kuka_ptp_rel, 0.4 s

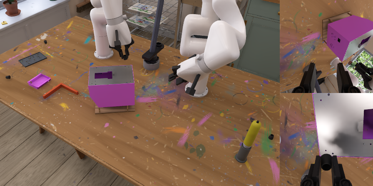R joints 36 -17 14 130 16 57 8, 312 27 273, -1 25 -97, 54 -81 -22, 16. L joints -22 -28 -6 142 35 87 -2, 347 324 271, 2 -67 -74, 54 -61 57, 34. Camera 1132 648 928, -63 -41 -66, -55 84 1

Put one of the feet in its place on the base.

R: PTP_REL {A1 0.59, A2 7.03, A3 5.04, A4 -5.73, A5 -9.93, A6 5.97, A7 5.66}
R: GRIP(0.0)
L: PTP_REL {A1 -9.83, A2 -3.55, A3 3.55, A4 1.87, A5 -13.95, A6 -5.28, A7 22.80}
